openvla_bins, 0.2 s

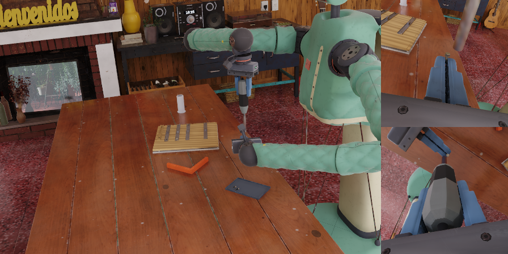R 209 -136 1696, 9 91 40, -82 -16 54, 34. L 216 47 1766, -1 -25 97, 100 -8 -2, 2. Camera 1659, -8 -92 -39

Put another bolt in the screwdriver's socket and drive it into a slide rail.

127 129 129 128 128 128 0 128 128 128 128 128 128 0
